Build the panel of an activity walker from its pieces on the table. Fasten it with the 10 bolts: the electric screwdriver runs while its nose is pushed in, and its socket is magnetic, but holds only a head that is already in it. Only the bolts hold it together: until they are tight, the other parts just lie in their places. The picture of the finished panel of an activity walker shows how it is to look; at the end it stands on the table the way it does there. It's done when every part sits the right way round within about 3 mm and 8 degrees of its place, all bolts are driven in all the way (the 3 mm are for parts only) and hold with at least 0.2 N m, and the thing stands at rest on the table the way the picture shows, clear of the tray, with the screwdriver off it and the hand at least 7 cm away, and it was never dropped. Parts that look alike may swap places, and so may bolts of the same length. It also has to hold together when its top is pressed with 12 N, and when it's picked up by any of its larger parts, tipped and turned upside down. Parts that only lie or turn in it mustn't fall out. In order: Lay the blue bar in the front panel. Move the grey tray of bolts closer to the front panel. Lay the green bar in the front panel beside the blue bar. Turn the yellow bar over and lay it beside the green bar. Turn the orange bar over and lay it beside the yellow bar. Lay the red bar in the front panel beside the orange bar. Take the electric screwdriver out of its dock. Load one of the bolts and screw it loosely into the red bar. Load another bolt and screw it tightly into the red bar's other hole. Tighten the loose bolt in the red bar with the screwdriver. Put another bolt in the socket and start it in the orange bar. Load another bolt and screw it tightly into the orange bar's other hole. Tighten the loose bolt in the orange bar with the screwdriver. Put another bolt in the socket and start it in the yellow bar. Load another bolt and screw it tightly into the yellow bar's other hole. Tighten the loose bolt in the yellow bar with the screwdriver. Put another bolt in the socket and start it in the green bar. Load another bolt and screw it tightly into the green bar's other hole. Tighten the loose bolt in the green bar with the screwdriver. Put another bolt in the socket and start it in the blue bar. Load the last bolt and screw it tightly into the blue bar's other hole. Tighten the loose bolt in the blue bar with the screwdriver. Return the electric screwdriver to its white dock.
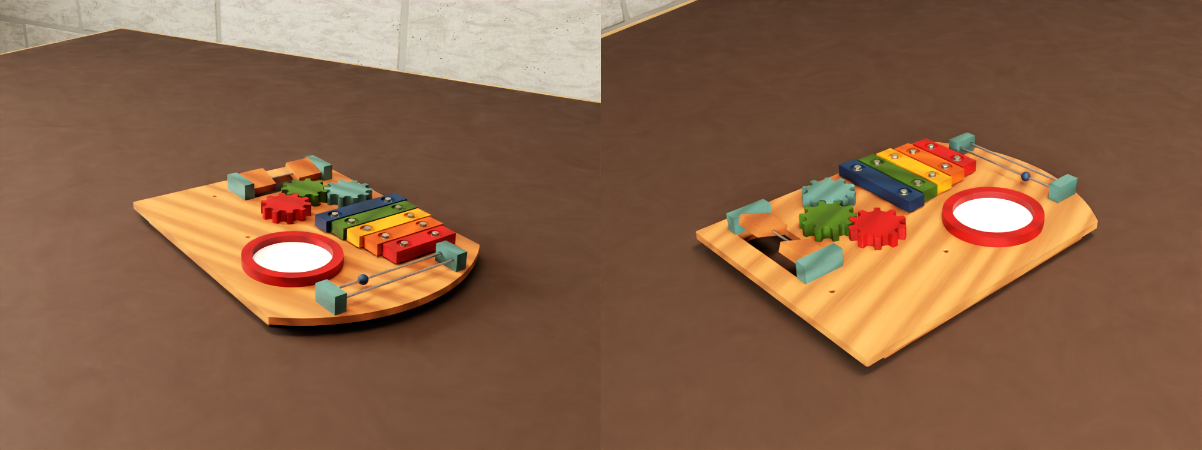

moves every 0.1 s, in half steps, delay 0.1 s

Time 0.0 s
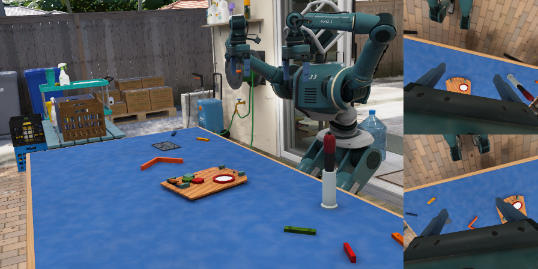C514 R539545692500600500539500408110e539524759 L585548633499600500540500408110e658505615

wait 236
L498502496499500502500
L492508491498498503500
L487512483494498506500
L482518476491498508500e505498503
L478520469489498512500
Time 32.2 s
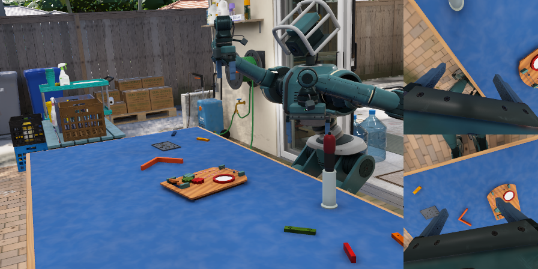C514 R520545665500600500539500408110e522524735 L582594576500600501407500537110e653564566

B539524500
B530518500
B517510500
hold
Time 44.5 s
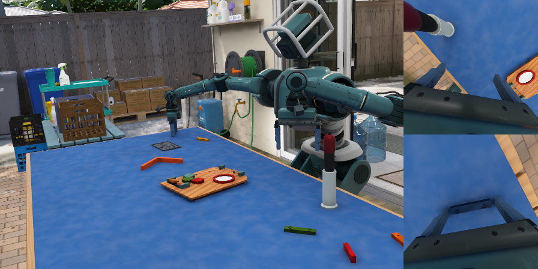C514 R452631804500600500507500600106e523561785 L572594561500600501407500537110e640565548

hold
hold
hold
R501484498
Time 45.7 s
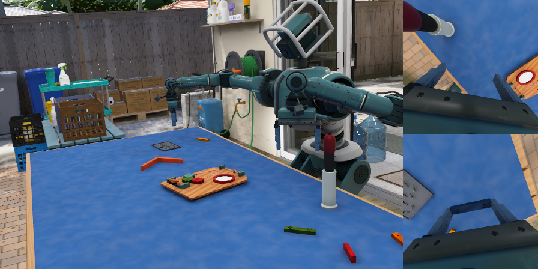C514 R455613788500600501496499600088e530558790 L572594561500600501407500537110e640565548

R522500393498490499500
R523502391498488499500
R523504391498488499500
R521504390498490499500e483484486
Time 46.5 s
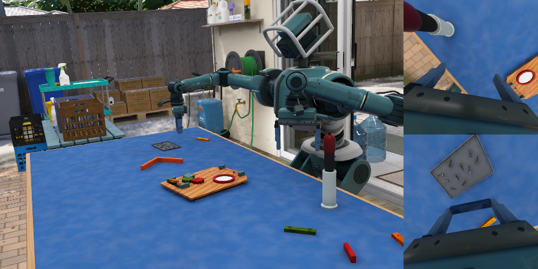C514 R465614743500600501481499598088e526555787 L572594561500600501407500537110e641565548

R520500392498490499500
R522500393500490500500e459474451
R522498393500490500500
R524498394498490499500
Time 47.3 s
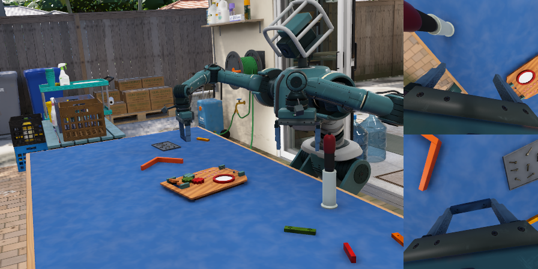C514 R475614696500600501466500594088e508546762 L572594561500600501407500537110e641564548

R522502393498490499500
R524502394500490500500
R520498392500490500500
R520500392499490502500e484492403
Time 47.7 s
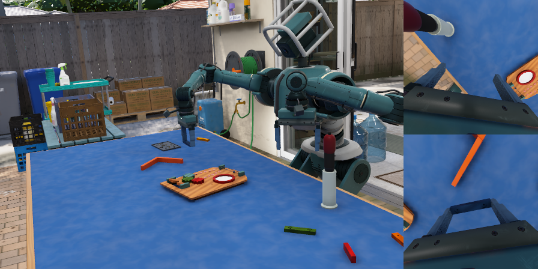C514 R479614676501600501460500592088e503545748 L572594561500600501407500537110e641564548

R520500392499490502500
R522500393499490502500
R523498391498488499500
R524500394498488499500
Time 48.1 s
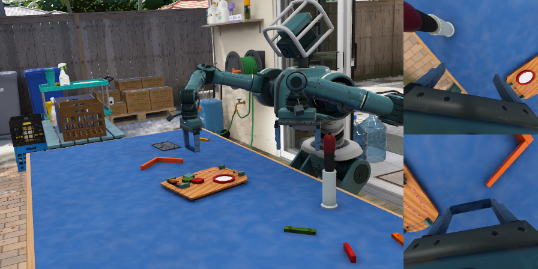C514 R484614654500600501454500589088e500544728 L572594561500600501407500537110e641564548

R525500395500490500500
R525500395499490502500
R521496395499490502500
R517504401499490502500
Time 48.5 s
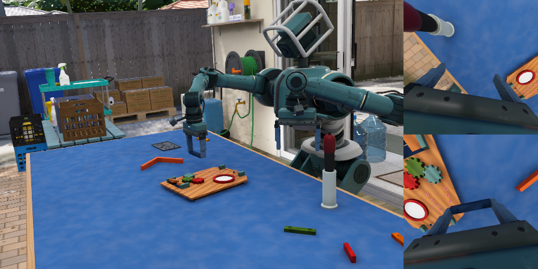C514 R489614632500600500447500585088e503547707 L572594561500600501407500537110e641564548

R516516410500490500500
R514528427497492501500
R510534450497494501500
R503526474499496502500
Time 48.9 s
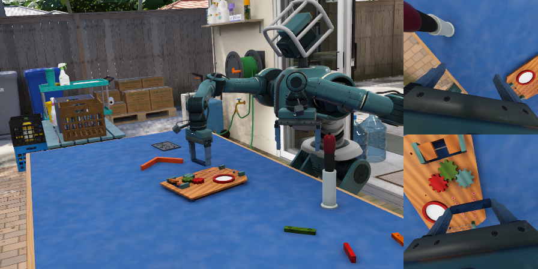C514 R492617615500600500442500581088e510552688 L572594561500600501407500537110e641564548

R501514489
hold
hold
hold
hold
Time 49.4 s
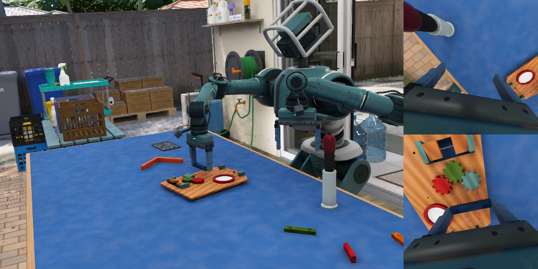C514 R493620612500600500441500580088e512555684 L572594561500600501407500537110e641564548

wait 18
R498504499
R495514493
R494524487
R497526489
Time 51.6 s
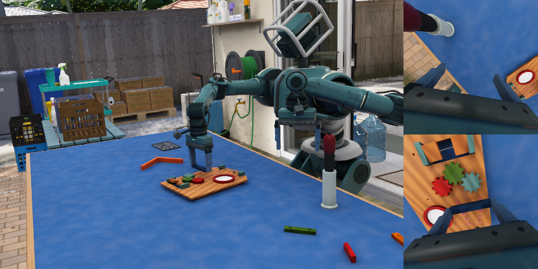C514 R492622612500600500441500580088e513556683 L572594561500600501407500537110e641564548

R498522495500500500500
R498518499
R497514501
hold
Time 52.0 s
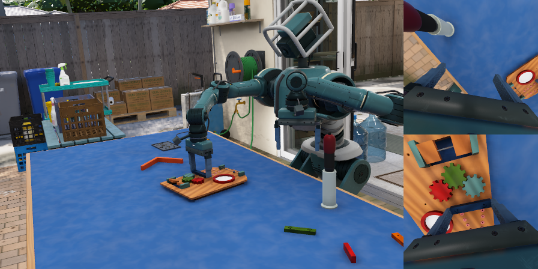C514 R491626610500600500441500580088e514560681 L572594561500600501407500537110e641564548

R500504500
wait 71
R502504501500500500514
R502504501500500500505
hold
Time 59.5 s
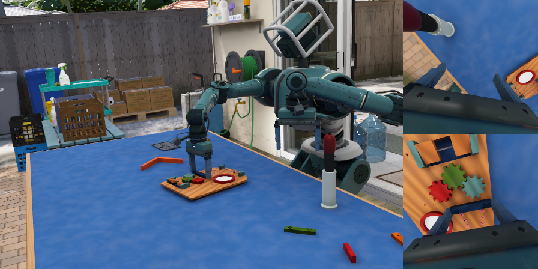C514 R491627611500600500441500580091e514560681 L572594561500600501407500537110e641564548

hold
hold
hold
hold
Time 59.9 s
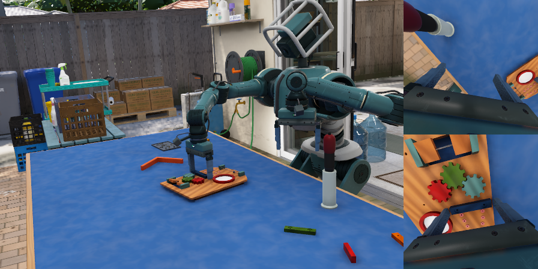C514 R492627611500600500441500580102e514560681 L572594561500600501407500537110e641564548

hold
R500492500
R500474500
R500452500500496500500
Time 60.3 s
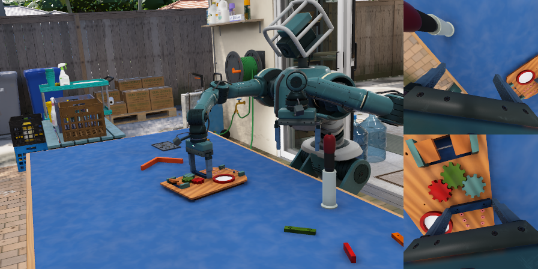C514 R492626611500600500441500580093e514560681 L572594561500600501407500537110e641564548

R498430503500488500500
R493424521500478500503
R483438550500470500500
R475462576501468498503e461460577
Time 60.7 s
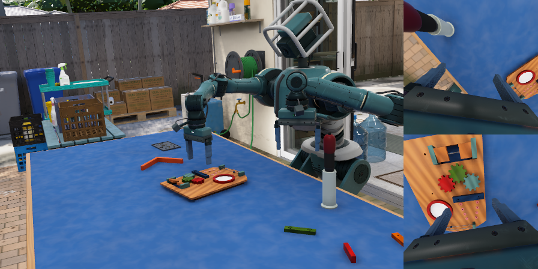C514 R491612613500600500432500573096e513553684 L572594561500600501407500537110e641564548

R469482591501470498500
R469494595500472500500
R468500597500472500500
R465500598501472498500
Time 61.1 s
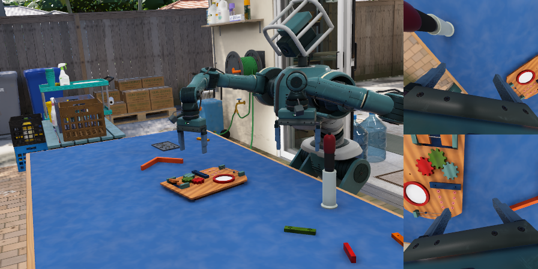C514 R484609632500600500418500557097e504546702 L572594561500600501407500537110e641563548

R463498598501472498500
R463500601501472498503
R464500599500472500500
R466500596500472500500
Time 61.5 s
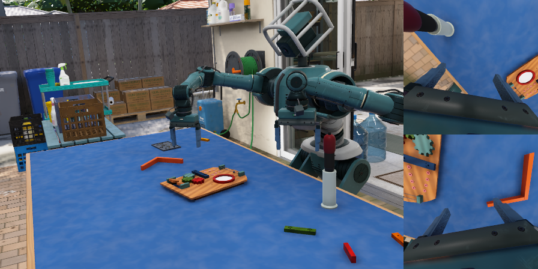C514 R477609653501600500408501539100e500546721 L572594561500600501407500537110e641563548

R466498596502472501500
R468498597503472499500
R468498597501472498500e513500574
R469496595500472500504
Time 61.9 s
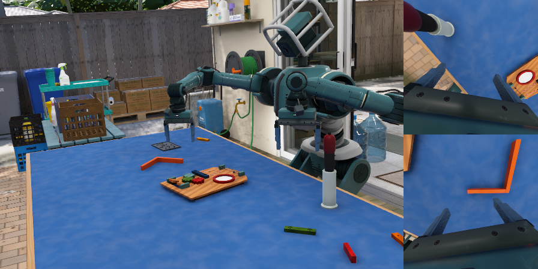C514 R470608673501600501402500519100e500547739 L572594561500600501407500537110e641563548

R469494595500472500500
R469496595500470500500
R465498598500470500500
R464498599502472501500
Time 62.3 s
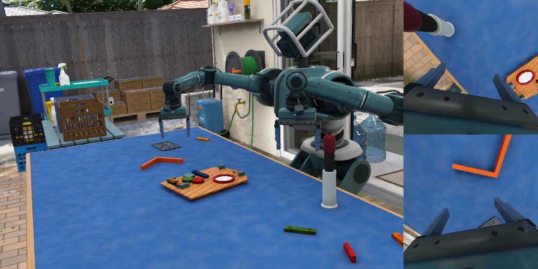C514 R463608693500600500400500498104e504548753 L572594561500600501407500537110e641564548

R464496599502472501500
R464496599500472500503
R465498598501472498500
R465500595501472498504e519502531
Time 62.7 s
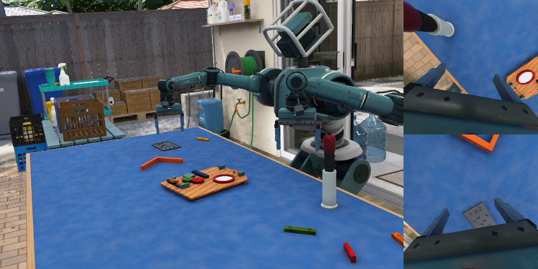C514 R455607714500600500402500478107e508551765 L572594561500600501407500537110e641564548

R467500594502472501500
R469504591502474501500
R475514580500476500500
R479524562500478500500
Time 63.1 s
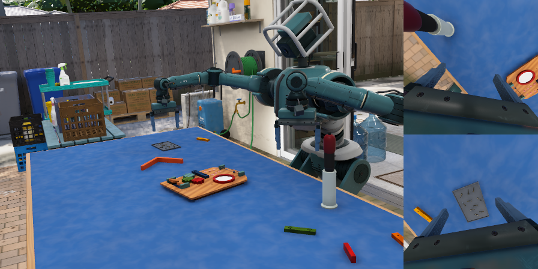C514 R448607733501600501409501460109e512552771 L572594561500600501407500537110e641564548

R484530544500482500500
R492528526502488501500
R496516511
hold
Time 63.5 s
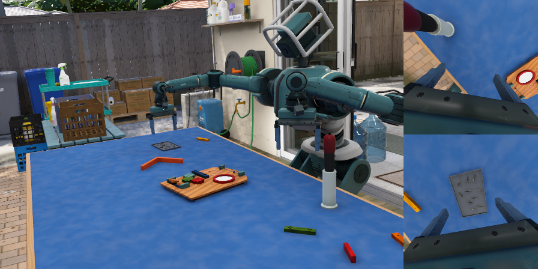C514 R446613741500600501414501449109e513555773 L572594561500600501407500537110e641564548

hold
hold
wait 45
R500504500
R500520500
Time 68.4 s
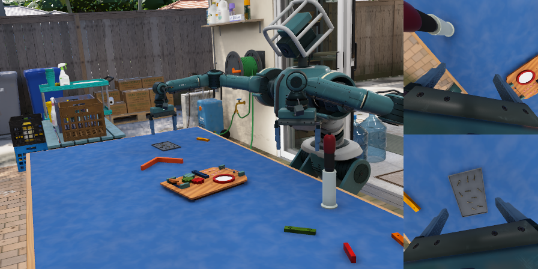C514 R446613741500600501414501450109e513555773 L572594561500600501407500537110e641564548

R502540501
R502552501
R502554501498502499500
R501548498
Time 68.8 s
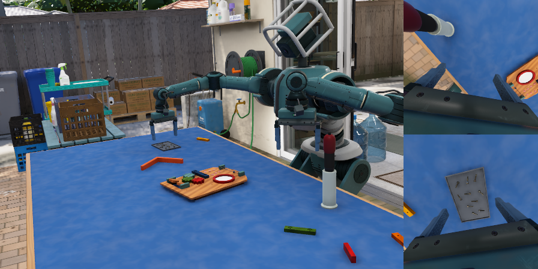C514 R446621741500600501414501450109e513557773 L572594561500600501407500537110e641564548

R501544498
R501536498
R500528500
R500516500
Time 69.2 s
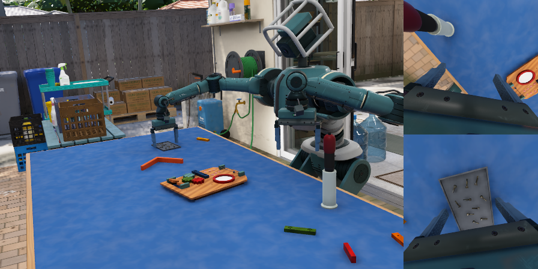C514 R446630741501600500413501450109e512561773 L572594561500600501407500537110e641564548

hold
hold
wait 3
R500500500500500500471
hold
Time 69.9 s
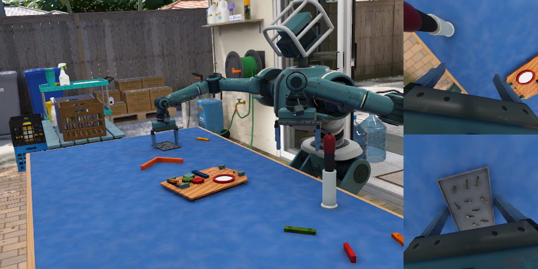C514 R446631741501600500413501450109e512561773 L572594561500600501407500537110e641564548

hold
hold
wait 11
R500498500
R500482500
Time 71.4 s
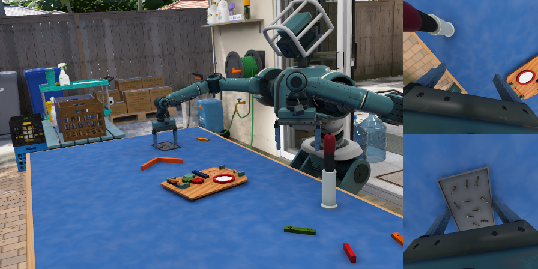C514 R446631741501600500413501450096e512561773 L572594561500600501407500537110e641564548

R499464502
R497444498
R500434496e503474502
R512440486
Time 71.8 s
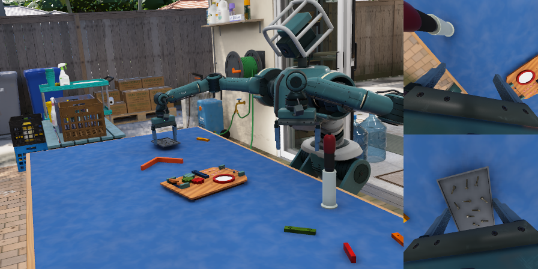C514 R446625741501600500413501450096e513560773 L572594561500600501407500537110e641564548

R527450476
R543470460
R557484447
R564492444
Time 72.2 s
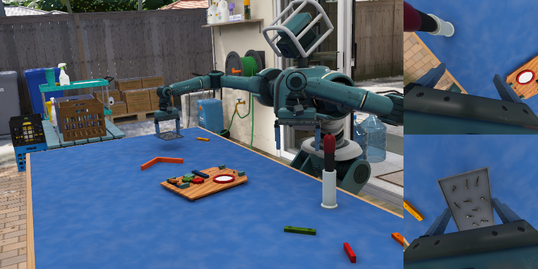C514 R452617735501600500413501450096e515556775 L572594561500600501407500537110e641564548

R566492445500498500500
R566492448
R568494444
R569494443e502492501
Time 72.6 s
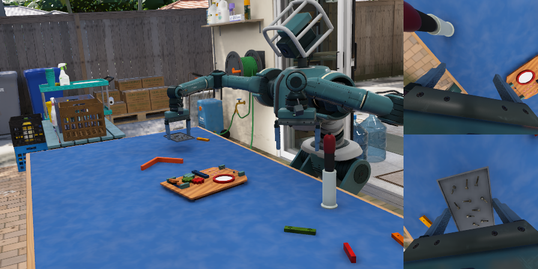C514 R466617724500600501413501450096e517556778 L572594561500600501407500537110e641564548

R569494443
R570494445
R570494445
R568494444
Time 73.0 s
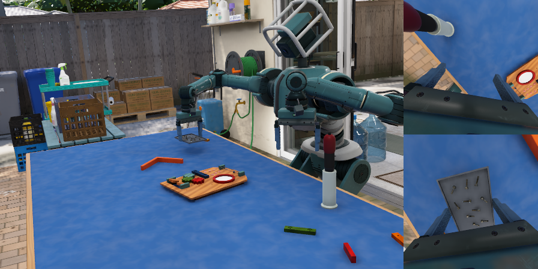C514 R481617712500600501413501450096e517555778 L572594561500600501407500537110e641564548

R567492443e485486478
R567494443
R567494443
R567496443
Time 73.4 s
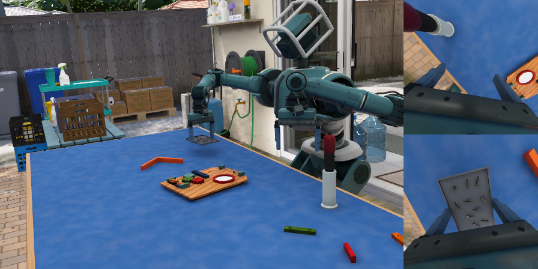C514 R495617701500600501413501450096e514553774 L572594561500600501407500537110e641565548

R566500445
R556512454
R542524466
R523532481499500502500e486504476
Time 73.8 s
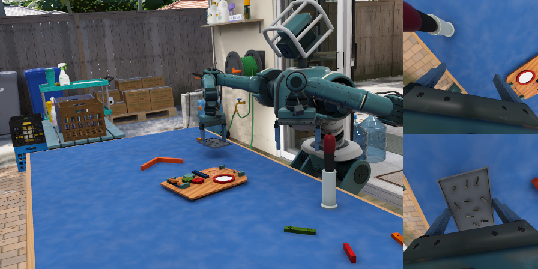C514 R507619690500600501414501450096e508552765 L572594561500600501407500537110e641565548

R508536493
R501534498
R500532500
R500516500
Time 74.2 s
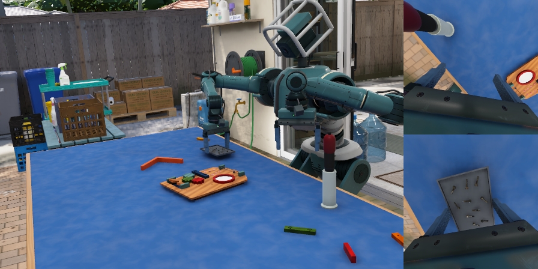C514 R509627689500600500413500450096e506554762 L572594561501600501407500537110e641564548

R502502501
R500494500
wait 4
R500498500
R500500500
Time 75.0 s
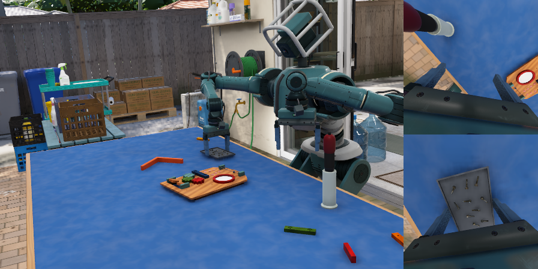C514 R509629689500600500413500450096e506556761 L572594561500600501407500537110e641564548

R500502500
R498502499
R498502499
R498502499
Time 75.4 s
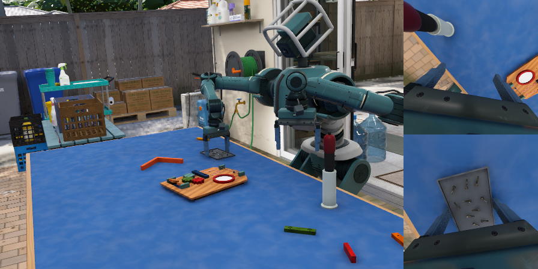C514 R509631689500600500413500450096e506557761 L572594561500600501407500537110e641564548

R499502497
R500494500
hold
hold
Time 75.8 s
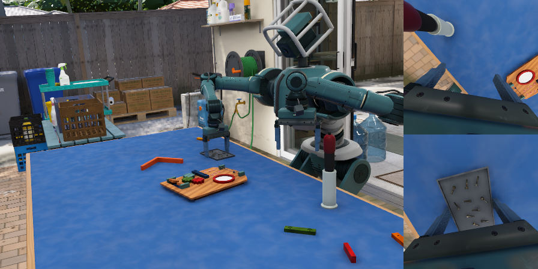C514 R509631689500600501414501450096e505557761 L572594561500600501407500537110e641564548

R502494501500500500500
hold
hold
R501500498500500500514
hold
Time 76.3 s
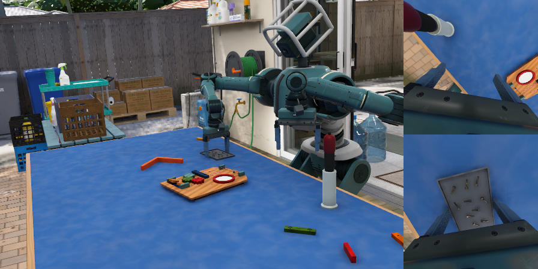C514 R509631689500600500414500450096e506557761 L572594561500600501407500537110e641564548

hold
hold
hold
hold
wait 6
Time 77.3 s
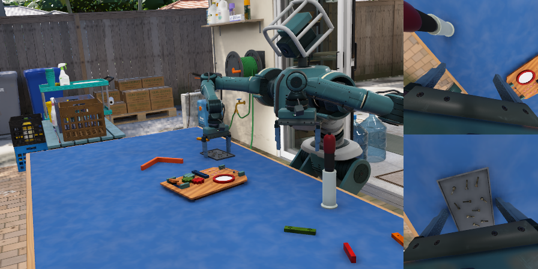C514 R509631689500600500414500450110e505557761 L572594561500600501407500537110e641564548

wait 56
R500498500
R499480502
R499458502
R499434497
R502418497
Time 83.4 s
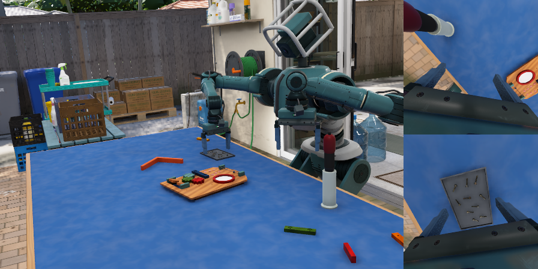C514 R509625689500600500413500450110e506555762 L572594561500600501407500537110e641564548

R501422498
R502442501
R499468502
hold
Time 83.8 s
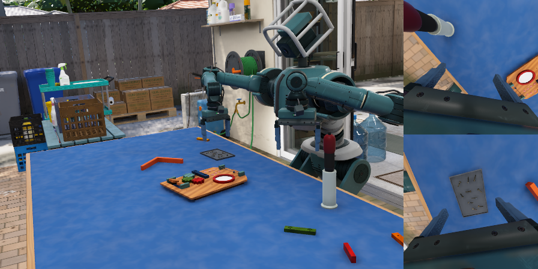C514 R509611689500600500414500450110e508550763 L572594561500600501407500537110e641564548

hold
hold
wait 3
R500492500e501486498 L500492500
R500480500e501472498 L500480500e500480500
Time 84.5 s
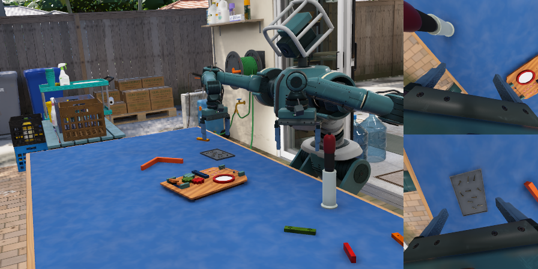C514 R509611689500600500414500450110e508549763 L572594561500600501407500537110e641564548

R500464500e500460500 L500464500e500464500
R500452500e500450500 L500452500e500450500
R500442500e500440500 L500442500e500438500
R500436500e500434500 L500436500e502434501
